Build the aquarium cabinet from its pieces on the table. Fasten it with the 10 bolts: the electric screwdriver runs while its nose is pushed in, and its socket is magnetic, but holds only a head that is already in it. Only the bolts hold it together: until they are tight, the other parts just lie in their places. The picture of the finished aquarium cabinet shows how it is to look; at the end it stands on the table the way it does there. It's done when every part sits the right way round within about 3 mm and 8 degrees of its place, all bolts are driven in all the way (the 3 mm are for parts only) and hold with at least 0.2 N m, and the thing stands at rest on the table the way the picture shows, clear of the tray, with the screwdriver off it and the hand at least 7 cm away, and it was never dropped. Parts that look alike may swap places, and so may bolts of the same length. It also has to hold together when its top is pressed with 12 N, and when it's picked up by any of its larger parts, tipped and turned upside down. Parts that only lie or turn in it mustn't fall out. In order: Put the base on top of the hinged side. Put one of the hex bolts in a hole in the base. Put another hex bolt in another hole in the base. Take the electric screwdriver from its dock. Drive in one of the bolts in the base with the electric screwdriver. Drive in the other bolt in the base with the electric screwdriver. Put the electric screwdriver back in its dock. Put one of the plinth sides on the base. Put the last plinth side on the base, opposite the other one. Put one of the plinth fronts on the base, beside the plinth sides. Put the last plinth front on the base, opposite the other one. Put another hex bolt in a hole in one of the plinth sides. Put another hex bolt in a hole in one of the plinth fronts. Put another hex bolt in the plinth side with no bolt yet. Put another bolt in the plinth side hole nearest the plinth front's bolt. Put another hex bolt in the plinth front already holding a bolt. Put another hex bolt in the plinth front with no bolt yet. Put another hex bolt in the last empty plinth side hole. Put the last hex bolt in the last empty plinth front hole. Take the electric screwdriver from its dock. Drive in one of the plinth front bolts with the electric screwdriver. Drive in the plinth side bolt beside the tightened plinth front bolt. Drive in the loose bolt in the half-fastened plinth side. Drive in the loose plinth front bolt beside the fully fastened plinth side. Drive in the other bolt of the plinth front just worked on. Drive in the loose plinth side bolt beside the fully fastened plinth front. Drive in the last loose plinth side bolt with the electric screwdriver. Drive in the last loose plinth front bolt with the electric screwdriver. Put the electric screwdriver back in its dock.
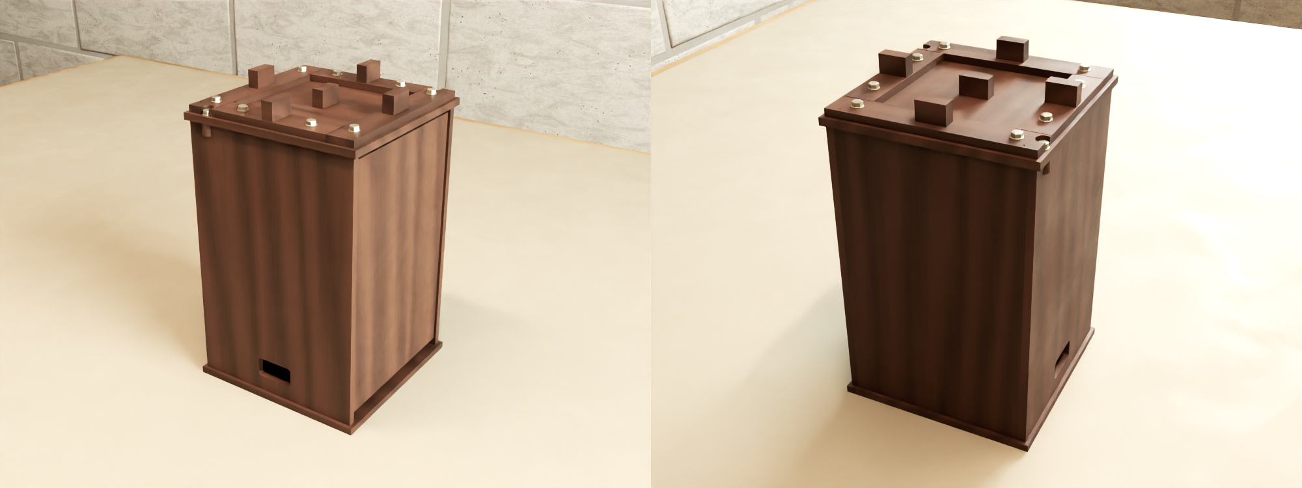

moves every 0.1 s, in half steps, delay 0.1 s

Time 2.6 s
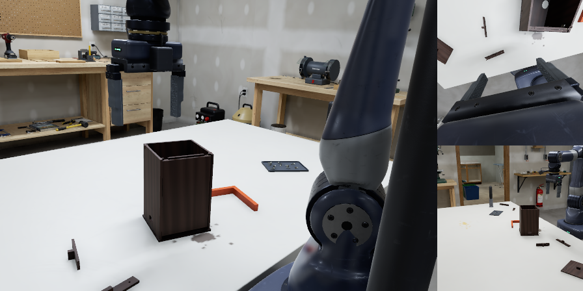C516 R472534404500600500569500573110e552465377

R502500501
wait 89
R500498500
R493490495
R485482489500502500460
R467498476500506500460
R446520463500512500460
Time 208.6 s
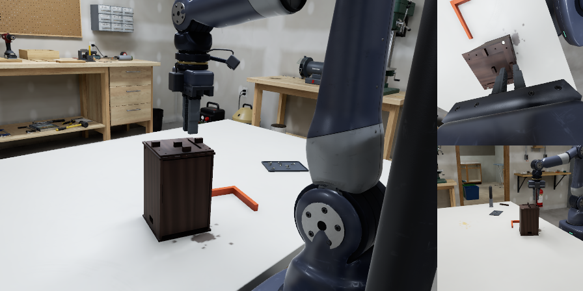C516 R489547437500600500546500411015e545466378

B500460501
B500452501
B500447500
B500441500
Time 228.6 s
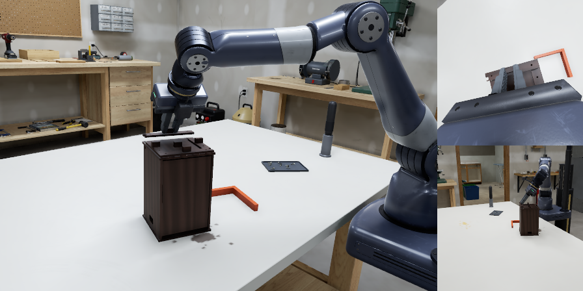C516 R474552458474581552589500545016e571488445

R504506500
R504506500
R503504499
R503504499
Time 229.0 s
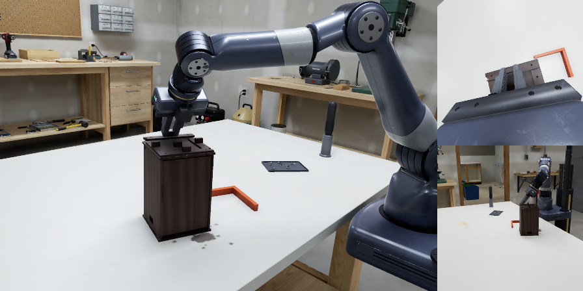C516 R474554458473581552589500545016e571488445

hold
R504502502
R504504502
R502504501
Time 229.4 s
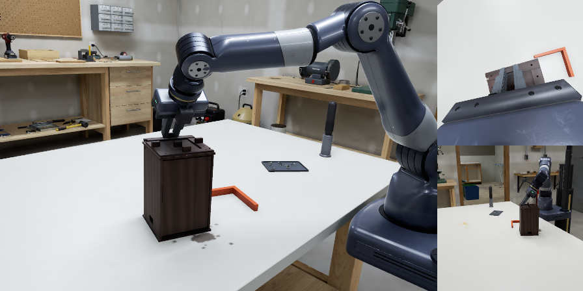C516 R475555458473581552589500545016e571488445

hold
R502498501
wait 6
R502498501500500500515
R502498501500500500509
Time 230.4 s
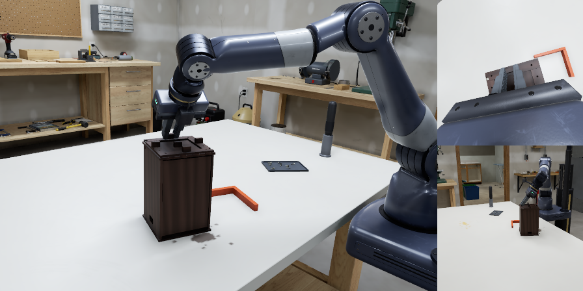C516 R475555458473581552589500545016e571489445

hold
hold
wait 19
R502500501500500500474
hold
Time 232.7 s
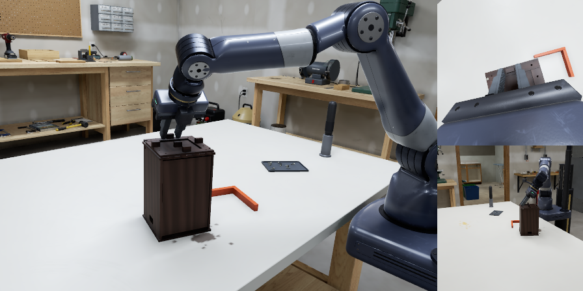C516 R475555458474581552589500545025e571489445

R502498501
hold
hold
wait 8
R502492501
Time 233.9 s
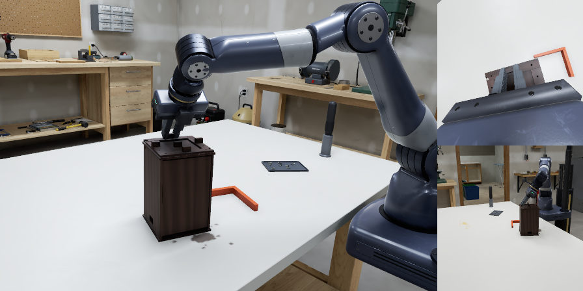C516 R475555458474581552589500545016e571489445

R502486501499498502500
R504484502
R503486503
R501490503
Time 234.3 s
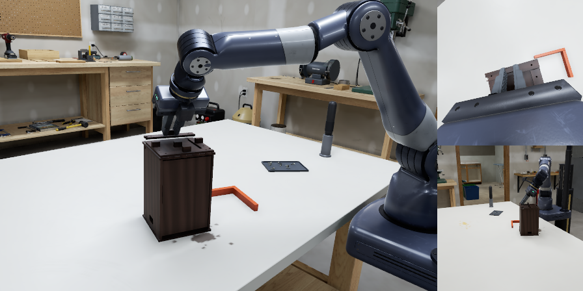C516 R475553458473581551589501546016e572488445

hold
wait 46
R503502499
R503506499
R503510499
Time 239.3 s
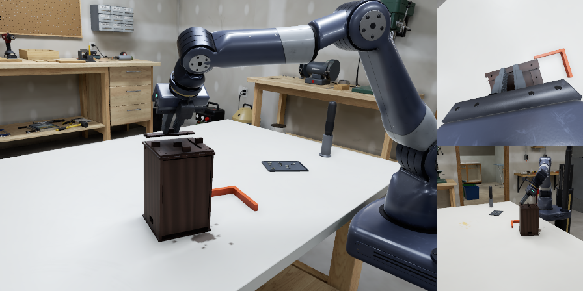C516 R475552458473581551589501546016e572488445

R503508499
R503504499
R503502499
R503502499
